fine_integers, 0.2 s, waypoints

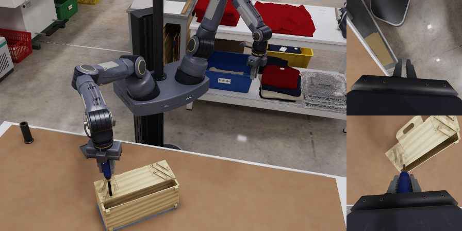R 528 -541 296, -1 0 -100, 62 79 0, 30. L 345 330 312, 0 -1 -100, -26 97 -1, 11. Base. Camera 1339 -799 1186, -66 43 -62, 54 84 2
52784,-54097,29638,-10242,-29609,-17,2973,34496,32958,31240,4130,-31086,156,1109,0,0,0

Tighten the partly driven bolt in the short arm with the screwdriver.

52553,-54055,30899,-10259,-29627,-52,37,34504,32923,31248,4127,-31086,158,1109,0,-1,0
